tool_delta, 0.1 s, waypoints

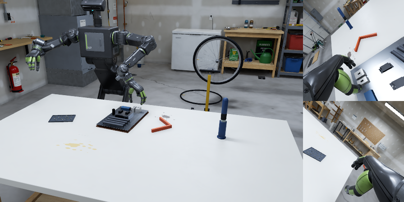R -797 454 1781, -1 94 -34, -3 -34 -94, 61, tips 16 9 124, 24 84 125, 7 85 125, -10 40 66, -22 39 59. L -94 628 1611, -1 100 -3, -93 0 36, 60, tips 15 -9 124, 24 -85 126, 6 -84 125, -10 -40 66, -21 -39 60. Base. Camera 1476, 0 36 93, 100 0 0

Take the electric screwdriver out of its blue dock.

R500499500500500499501t500500500i500500500m500500500r500500500l500500500 L500501500500500500499t500501500i500499500m500499500r500500499l500500499 B518535525
